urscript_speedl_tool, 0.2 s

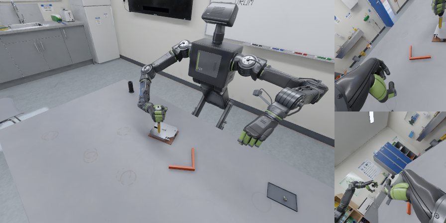R 24 507 623, 96 -14 -25, -27 -16 -95, 0, tips 36 65 102, 19 35 73, 6 33 72, -9 30 68, -21 29 64. L 336 487 411, -1 100 1, 87 0 48, 11, tips 17 -29 106, 17 -65 108, 6 -43 74, -10 -40 66, -21 -39 59. Base. Camera 714, 1 63 78, 100 -2 0

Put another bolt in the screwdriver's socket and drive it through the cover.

speedl(in_tool([0.000, 0.000, 0.000, 0.00, 0.00, 0.00]), a=5) # right
rq_move(255) # right
set_thumb([0.000, 0.000, 0.000]) # right
set_index([0.000, 0.000, 0.000]) # right
set_middle([0.000, 0.000, 0.000]) # right
set_ring([0.000, 0.000, 0.000]) # right
set_little([0.000, 0.000, 0.000]) # right
speedl(in_tool([0.000, 0.000, 0.000, 0.00, 0.00, 0.00]), a=5) # left
rq_move(226) # left
set_thumb([0.000, 0.000, 0.000]) # left
set_index([0.000, 0.000, 0.000]) # left
set_middle([0.000, 0.000, 0.000]) # left
set_ring([0.000, 0.000, 0.000]) # left
set_little([0.000, 0.000, 0.000]) # left
set_base([0.000, 0.000, 0.00])
